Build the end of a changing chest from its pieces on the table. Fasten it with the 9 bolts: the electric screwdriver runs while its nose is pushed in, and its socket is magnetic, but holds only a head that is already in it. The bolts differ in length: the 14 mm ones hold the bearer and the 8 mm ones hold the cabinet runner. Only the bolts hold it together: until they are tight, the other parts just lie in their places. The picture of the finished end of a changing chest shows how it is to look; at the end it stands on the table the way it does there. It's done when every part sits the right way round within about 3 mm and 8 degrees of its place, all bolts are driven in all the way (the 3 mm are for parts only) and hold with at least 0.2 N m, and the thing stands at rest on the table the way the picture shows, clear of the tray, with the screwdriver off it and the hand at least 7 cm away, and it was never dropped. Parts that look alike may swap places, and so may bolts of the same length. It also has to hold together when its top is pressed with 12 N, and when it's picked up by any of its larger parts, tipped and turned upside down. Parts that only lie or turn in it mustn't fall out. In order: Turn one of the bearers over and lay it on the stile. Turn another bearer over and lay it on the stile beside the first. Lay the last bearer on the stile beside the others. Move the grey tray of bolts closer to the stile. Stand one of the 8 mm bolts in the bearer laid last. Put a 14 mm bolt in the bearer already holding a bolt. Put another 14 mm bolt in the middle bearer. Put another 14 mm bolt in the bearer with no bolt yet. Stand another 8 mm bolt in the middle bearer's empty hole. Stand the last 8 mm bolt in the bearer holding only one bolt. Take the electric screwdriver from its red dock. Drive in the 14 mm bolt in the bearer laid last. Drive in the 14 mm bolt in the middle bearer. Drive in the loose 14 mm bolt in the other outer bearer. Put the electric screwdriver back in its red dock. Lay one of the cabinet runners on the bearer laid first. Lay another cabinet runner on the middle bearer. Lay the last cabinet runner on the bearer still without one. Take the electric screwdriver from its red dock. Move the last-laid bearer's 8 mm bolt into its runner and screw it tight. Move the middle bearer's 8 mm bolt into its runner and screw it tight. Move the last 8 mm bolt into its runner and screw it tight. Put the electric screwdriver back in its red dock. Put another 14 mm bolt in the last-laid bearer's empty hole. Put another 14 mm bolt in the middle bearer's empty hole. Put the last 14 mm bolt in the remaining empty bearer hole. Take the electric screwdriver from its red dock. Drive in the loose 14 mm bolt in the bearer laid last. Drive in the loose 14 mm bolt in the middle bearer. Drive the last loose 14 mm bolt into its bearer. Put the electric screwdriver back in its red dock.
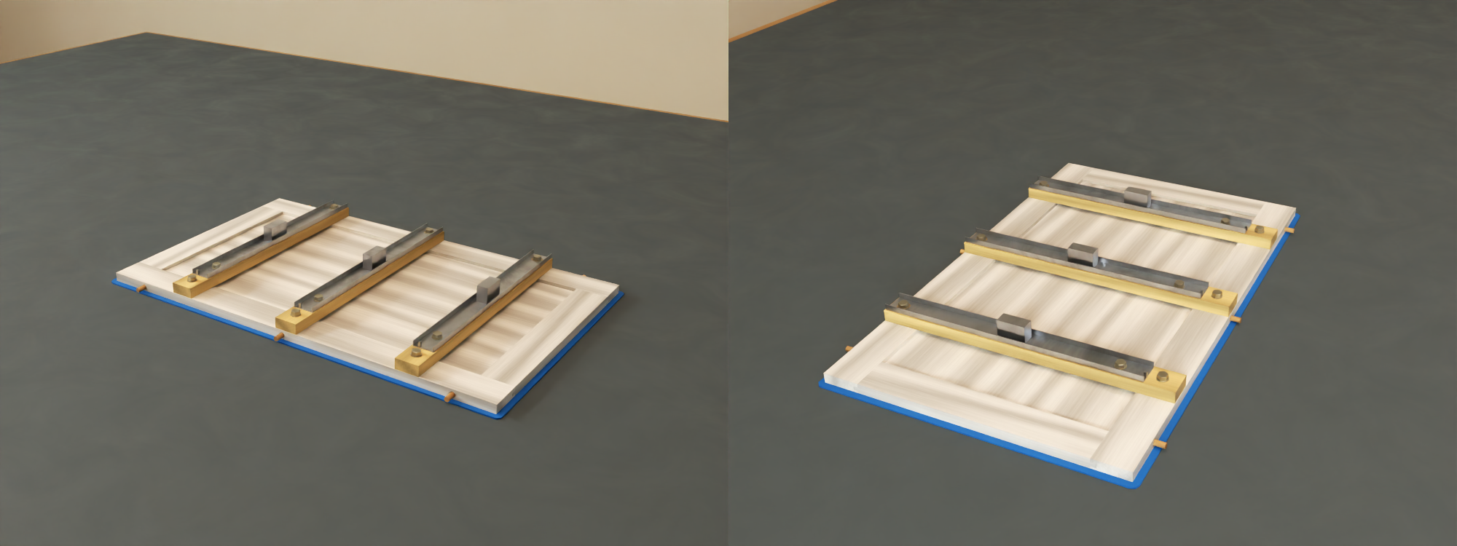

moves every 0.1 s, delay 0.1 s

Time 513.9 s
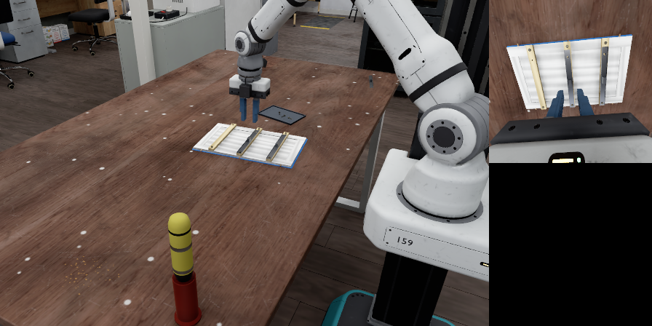C530 R503627534500600499593500463026e551511478

R499516499
R499516500
R500515500
R500514500
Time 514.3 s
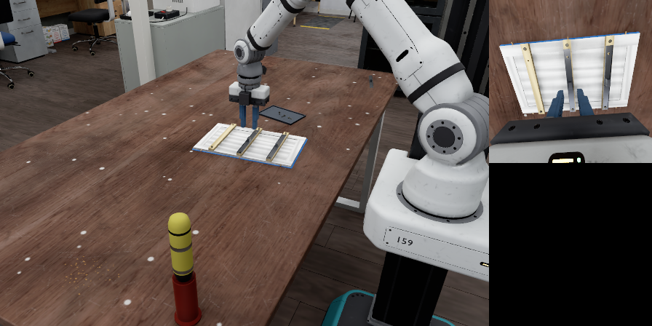C530 R503633534500600499593500463026e549514480

R501513499
R501512499
R501511499
R500510500
